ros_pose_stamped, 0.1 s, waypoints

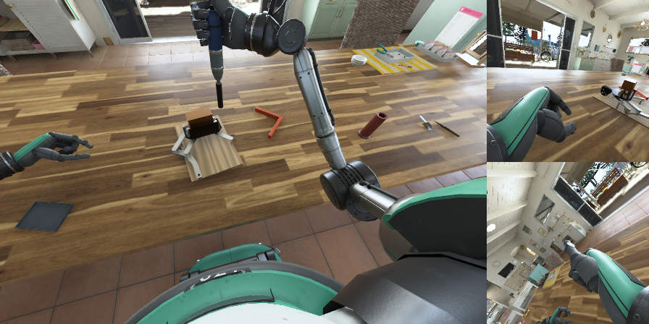R 561 -2 387, -1 100 -4, 100 1 -1, 0, tips 60 98 79, 22 41 70, 5 41 74, -11 38 73, -30 52 78. L 556 379 73, 1 -80 -60, -94 19 -27, 7, tips 14 -31 124, 15 -63 125, 7 -44 74, -10 -40 66, -21 -39 59. Base. Head -14 49. Camera 136 -19 505, 52 -16 -84, -24 -97 4
right_pose: {position: {x: 0.5609, y: -0.0018, z: 0.3865}, orientation: {x: -0.509, y: -0.509, z: -0.485, w: 0.497}}
right_gripper: {position: 0.0000}
right_thumb: {thumb_x: 0.0601, thumb_y: 0.0979, thumb_z: 0.0791}
right_index: {index_x: 0.0217, index_y: 0.0408, index_z: 0.0704}
right_middle: {middle_x: 0.0048, middle_y: 0.0409, middle_z: 0.0745}
right_ring: {ring_x: -0.0112, ring_y: 0.0381, ring_z: 0.0732}
right_little: {little_x: -0.0300, little_y: 0.0519, little_z: 0.0784}
left_pose: {position: {x: 0.5564, y: 0.3791, z: 0.0730}, orientation: {x: 0.519, y: -0.727, z: 0.370, w: 0.256}}
left_gripper: {position: 0.0070}
left_thumb: {thumb_x: 0.0145, thumb_y: -0.0312, thumb_z: 0.1242}
left_index: {index_x: 0.0154, index_y: -0.0629, index_z: 0.1251}
left_middle: {middle_x: 0.0067, middle_y: -0.0435, middle_z: 0.0738}
left_ring: {ring_x: -0.0098, ring_y: -0.0403, ring_z: 0.0659}
left_little: {little_x: -0.0212, little_y: -0.0388, little_z: 0.0593}
base: {forward: 0.0000, left: 0.0000, turn_left: 0.000}
head: {pan: -0.245, tilt: 0.854}

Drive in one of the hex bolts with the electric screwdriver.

right_pose: {position: {x: 0.5726, y: 0.1292, z: 0.3565}, orientation: {x: -0.450, y: -0.566, z: -0.417, w: 0.550}}
right_thumb: {thumb_x: 0.0594, thumb_y: 0.0981, thumb_z: 0.0791}
right_index: {index_x: 0.0217, index_y: 0.0421, index_z: 0.0677}
right_middle: {middle_x: 0.0048, middle_y: 0.0427, middle_z: 0.0701}
right_ring: {ring_x: -0.0113, ring_y: 0.0386, ring_z: 0.0698}
right_little: {little_x: -0.0299, little_y: 0.0517, little_z: 0.0778}
left_pose: {position: {x: 0.5570, y: 0.3786, z: 0.0737}, orientation: {x: 0.516, y: -0.732, z: 0.366, w: 0.253}}
left_gripper: {position: 0.0072}
left_thumb: {thumb_x: 0.0146, thumb_y: -0.0310, thumb_z: 0.1243}
left_index: {index_x: 0.0154, index_y: -0.0627, index_z: 0.1250}
left_middle: {middle_x: 0.0067, middle_y: -0.0436, middle_z: 0.0737}
left_little: {little_x: -0.0207, little_y: -0.0390, little_z: 0.0586}
base: {forward: 0.0002, left: -0.0004, turn_left: 0.000}
head: {pan: -0.244, tilt: 0.854}
